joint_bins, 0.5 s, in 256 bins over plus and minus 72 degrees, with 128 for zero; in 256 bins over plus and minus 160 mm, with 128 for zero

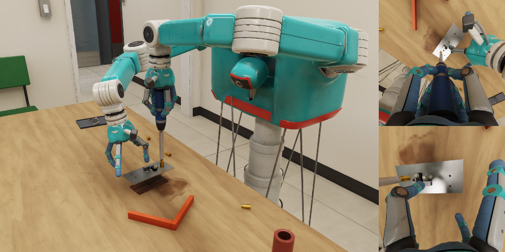R joints 77 22 -74 61 93 -81 92, 512 -55 831, -17 15 -97, 73 -65 -23, 86, tips 0 -50 123, 96 0 108, 0 50 123, -97 0 108. L joints 103 25 -82 86 -77 82 81, 427 -17 985, 1 -1 -100, 100 -1 1, 23, tips 0 17 122, 19 0 122, 0 -19 122, -18 0 123. Torso joints 422. Base. Camera 860 783 1315, -51 -77 -38, -83 55 1

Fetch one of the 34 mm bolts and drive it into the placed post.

128 128 128 128 128 128 128 175 128 128 128 128 128 128 128 128 128 128 128 128 127 128 128 128 127 127 128 17 129 128 126 128 128 128 130 130 126 127 125 130 128 128 128 128
